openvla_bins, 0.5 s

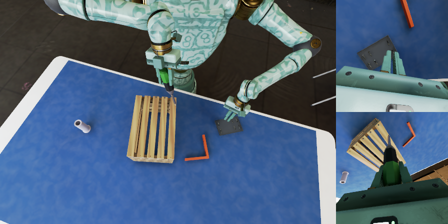R -7 -119 613, 9 70 71, 90 25 -35, 34. L 319 33 853, -19 64 75, -87 -47 18, 7. Base. Camera 910, 2 -40 -92

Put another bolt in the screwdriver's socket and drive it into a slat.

71 102 134 144 114 176 56 125 134 150 157 114 68 20 128 128 128
